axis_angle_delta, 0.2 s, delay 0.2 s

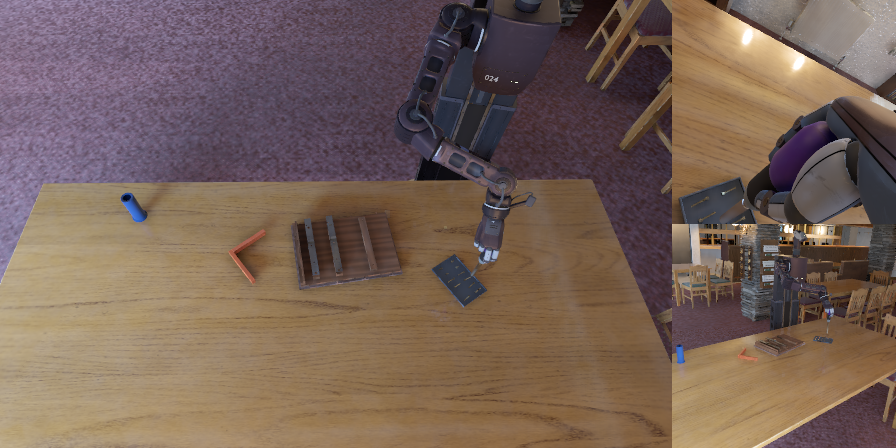R 563 43 205, 1 14 -99, 100 -9 -1, 22, tips 13 21 104, 19 55 104, 5 57 105, -8 36 47, -18 35 43. Base. Camera 1159 -260 1180, -52 -10 -85, -22 98 2

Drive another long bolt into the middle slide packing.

position: 0.2 1.7 -3.5; rotation: -0.29 0.00 -0.96 1.5; gripper: 0.8; thumb: 0.1 1.5 -0.5; index: -0.1 -0.5 -0.1; middle: 0.0 -0.8 -0.3; ring: 0.0 -0.1 0.0; little: 0.0 -0.1 0.1
